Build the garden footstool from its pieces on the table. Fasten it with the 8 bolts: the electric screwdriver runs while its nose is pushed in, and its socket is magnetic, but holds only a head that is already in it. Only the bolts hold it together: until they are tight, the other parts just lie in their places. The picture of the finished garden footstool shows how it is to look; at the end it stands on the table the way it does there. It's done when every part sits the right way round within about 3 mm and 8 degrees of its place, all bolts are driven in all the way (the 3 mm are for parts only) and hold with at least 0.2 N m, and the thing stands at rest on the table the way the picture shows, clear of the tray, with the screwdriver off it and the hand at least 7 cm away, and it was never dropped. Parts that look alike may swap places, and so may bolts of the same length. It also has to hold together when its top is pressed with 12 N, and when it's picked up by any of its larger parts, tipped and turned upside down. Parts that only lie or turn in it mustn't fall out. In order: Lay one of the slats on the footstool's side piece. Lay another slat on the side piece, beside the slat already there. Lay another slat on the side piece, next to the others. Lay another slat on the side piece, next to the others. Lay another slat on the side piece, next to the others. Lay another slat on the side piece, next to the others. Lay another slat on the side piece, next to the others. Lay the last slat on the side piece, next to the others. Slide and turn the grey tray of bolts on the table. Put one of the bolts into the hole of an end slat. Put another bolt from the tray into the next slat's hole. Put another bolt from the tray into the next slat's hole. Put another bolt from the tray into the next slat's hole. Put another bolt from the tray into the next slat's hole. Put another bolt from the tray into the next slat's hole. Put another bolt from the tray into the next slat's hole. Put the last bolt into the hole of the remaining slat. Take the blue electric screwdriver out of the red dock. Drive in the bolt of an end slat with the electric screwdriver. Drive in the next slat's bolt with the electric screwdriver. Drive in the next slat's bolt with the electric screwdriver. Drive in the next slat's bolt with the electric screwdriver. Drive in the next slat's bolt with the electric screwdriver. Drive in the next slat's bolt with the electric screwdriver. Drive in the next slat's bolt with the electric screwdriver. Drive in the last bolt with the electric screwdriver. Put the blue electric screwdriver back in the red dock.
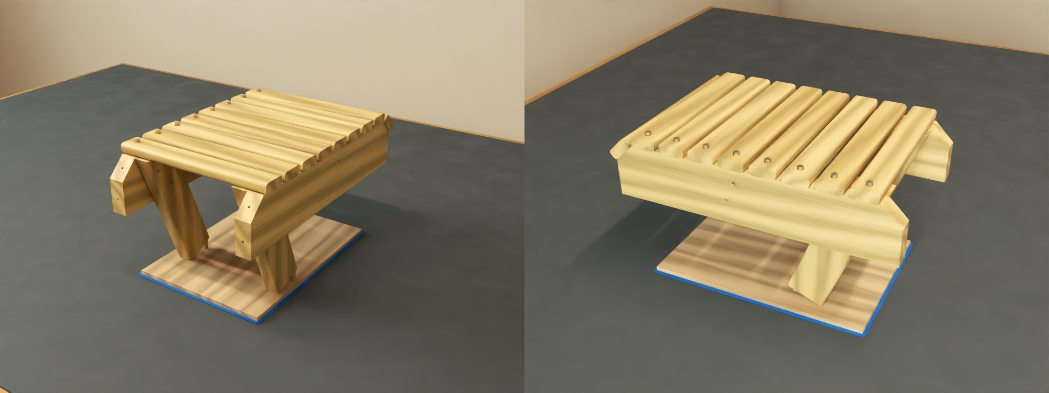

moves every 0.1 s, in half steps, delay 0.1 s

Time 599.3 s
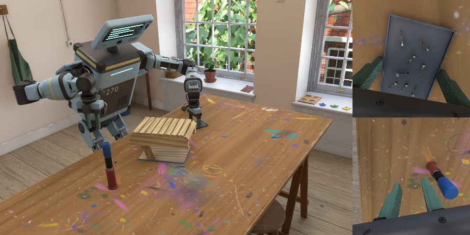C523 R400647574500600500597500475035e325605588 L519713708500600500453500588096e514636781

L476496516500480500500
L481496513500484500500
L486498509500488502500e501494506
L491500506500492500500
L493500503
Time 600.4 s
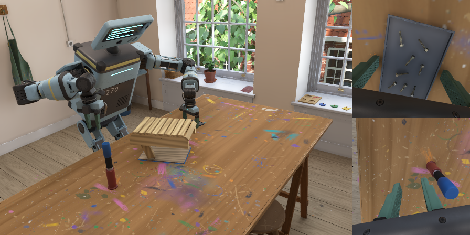C523 R400647574500600500597500475035e325605588 L514713711500600500440500580110e513636784

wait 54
L500496500
L500490502
L502482500498500502500
L502474500497500505491
L504472503492500511500
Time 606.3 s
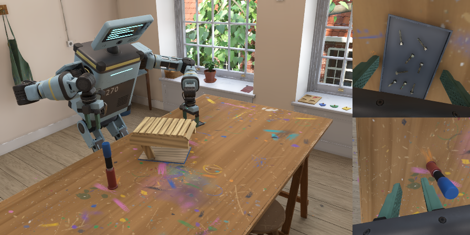C523 R400647574500600500597500475035e325605588 L514710711499600499440500580110e513634786

L505472505489500516485
L508476510485502522500
L512478513482502527484
L517482518480502529500
L522482521480502527482
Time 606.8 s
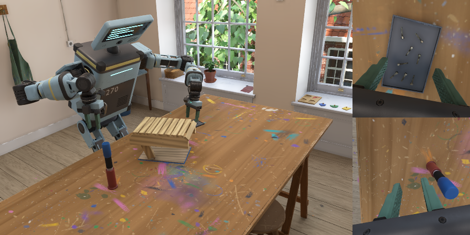C523 R400647574500600500597500475035e325605588 L517703714477596484442499581072e510631795

L525486526480500527500
L525488527480500527482
L523492525480502527500
L522496525482502527485
L520500522482502527500
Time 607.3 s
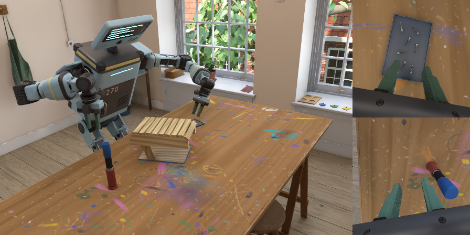C523 R400647574500600500597500475035e325605588 L523700721456584469442500582033e508632800

L515502517480502527494
L508506510481500525500
L501512504483500521500
L496516499489502516500
L493518496492502511500
